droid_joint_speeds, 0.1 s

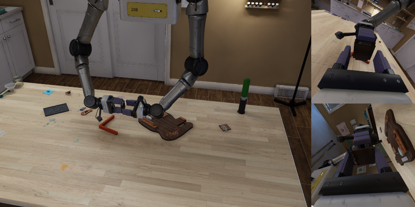R joints 4 31 -55 68 146 -63 143, 268 -111 926, 0 100 0, -21 0 -98, 58. L joints 3 9 -50 61 128 -55 -121, 269 -79 922, 0 -100 1, -98 0 20, 61. Torso joints 718. Base. Camera 1514 384 1780, -82 -20 -53, -23 97 0

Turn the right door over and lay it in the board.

[0.00, 0.00, 0.00, 0.00, 0.00, 0.00, 0.00, 0.49, 0.02, -0.07, 0.00, -0.06, -0.02, 0.01, -0.01, 0.35, 0.000, 0.000, 0.000, 0.00]
